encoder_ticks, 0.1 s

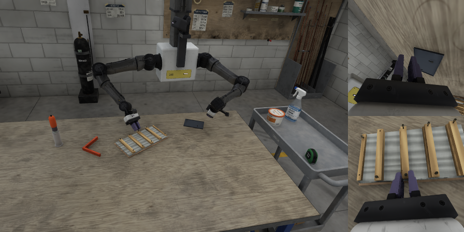R joints 46 85 -83 118 28 -14 -139, 439 -395 46, 68 35 -64, 51 -86 8, 14. L joints 76 32 -90 94 106 -103 -70, 443 146 99, -55 7 -83, 58 -68 -45, 14. Torso joints 270. Base. Camera 1700 -562 969, -80 27 -54, 28 96 6
2573,3020,1108,3392,2367,1889,466,14,2914,2412,1020,3118,3251,878,1253,14,270,0,0,2048

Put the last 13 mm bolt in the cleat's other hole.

2572,3020,1108,3390,2366,1891,467,14,2926,2354,978,3077,3273,881,1036,14,271,0,0,2048
